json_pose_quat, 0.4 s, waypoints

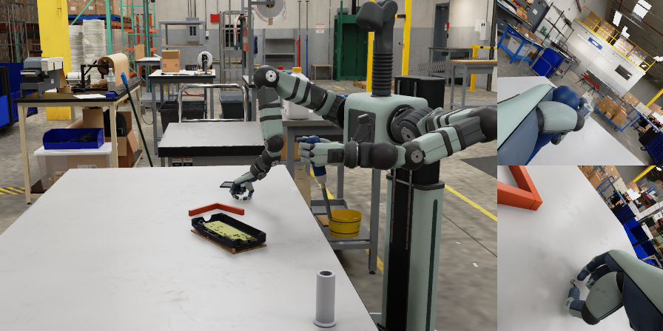R 412 -324 -2, 6 -7 -100, 67 -73 9, 6, tips 15 25 90, 15 53 92, 6 36 62, -8 34 55. L 566 335 321, 34 -94 1, -94 -34 0, 0, tips 30 -54 86, 16 -29 65, 5 -27 63, -7 -23 59. Base. Camera 1300 1561 589, -43 -88 -22, -90 44 -1
{"right": {"position": [0.412, -0.324, -0.002], "rotation": [0.042, 0.931, 0.363, 0.015], "gripper": 0.006, "thumb": [0.015, 0.025, 0.090], "index": [0.015, 0.053, 0.092], "middle": [0.006, 0.036, 0.062], "ring": [-0.008, 0.034, 0.055]}, "left": {"position": [0.566, 0.335, 0.321], "rotation": [0.406, 0.576, -0.404, 0.583], "gripper": 0.000, "thumb": [0.030, -0.054, 0.086], "index": [0.016, -0.029, 0.065], "middle": [0.005, -0.027, 0.063], "ring": [-0.007, -0.023, 0.059]}, "base": [0.000, 0.000, 0.000]}

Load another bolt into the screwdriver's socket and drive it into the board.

{"right": {"position": [0.411, -0.324, 0.007], "thumb": [0.014, 0.026, 0.090], "index": [0.015, 0.053, 0.091], "ring": [-0.008, 0.034, 0.054]}, "left": {"position": [0.566, 0.335, 0.322], "rotation": [0.405, 0.578, -0.405, 0.581], "thumb": [0.029, -0.063, 0.080], "index": [0.017, -0.037, 0.043], "middle": [0.005, -0.037, 0.045], "ring": [-0.009, -0.038, 0.044]}}
